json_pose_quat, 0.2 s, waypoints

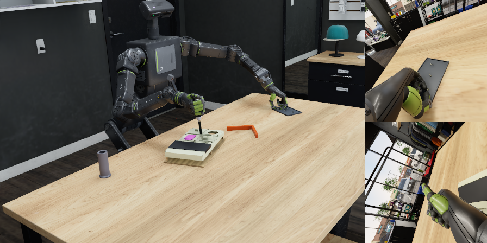R 659 -337 231, 86 50 12, 51 -81 -30, 0, tips 64 95 80, 22 31 67, 5 28 63, -11 27 62, -28 39 71. L 636 317 -1, 10 -24 -97, -92 -40 1, 0, tips 18 -36 106, 19 -57 108, 6 -44 74, -10 -40 66, -22 -39 60. Base. Camera 1712 -1724 731, -62 71 -32, 76 64 -6
{"right": {"position": [0.659, -0.337, 0.231], "rotation": [0.302, -0.659, -0.075, -0.685], "gripper": 0.000, "thumb": [0.064, 0.095, 0.080], "index": [0.022, 0.031, 0.067], "middle": [0.005, 0.028, 0.063], "ring": [-0.011, 0.027, 0.062], "little": [-0.028, 0.039, 0.071]}, "left": {"position": [0.636, 0.317, -0.001], "rotation": [0.075, 0.829, -0.543, 0.108], "gripper": 0.000, "thumb": [0.018, -0.036, 0.106], "index": [0.019, -0.057, 0.108], "middle": [0.006, -0.044, 0.074], "ring": [-0.010, -0.040, 0.066], "little": [-0.022, -0.039, 0.060]}, "base": [0.000, 0.000, 0.000]}

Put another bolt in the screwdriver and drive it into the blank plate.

{"right": {"position": [0.661, -0.340, 0.232], "rotation": [0.304, -0.660, -0.065, -0.683], "thumb": [0.064, 0.096, 0.080], "index": [0.022, 0.035, 0.062], "middle": [0.005, 0.033, 0.058], "ring": [-0.012, 0.030, 0.057], "little": [-0.028, 0.040, 0.070]}, "left": {"position": [0.635, 0.317, -0.005], "rotation": [0.077, 0.830, -0.543, 0.106], "thumb": [0.017, -0.037, 0.107], "index": [0.020, -0.052, 0.108], "ring": [-0.010, -0.040, 0.065], "little": [-0.021, -0.039, 0.060]}}
